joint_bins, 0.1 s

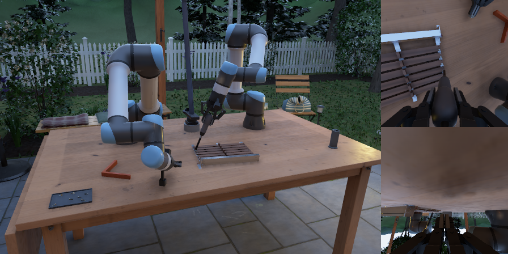R joints -9 39 87 70 72 11, 534 -281 49, -74 44 -52, -51 -86 0, 2. L joints 33 6 113 125 70 15, 367 -41 182, -10 -33 -94, -31 -88 35, 34. Camera 1639 -570 612, -90 31 -32, 32 95 1

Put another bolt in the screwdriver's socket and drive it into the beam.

128 128 128 128 128 128 0 129 128 126 126 128 129 73
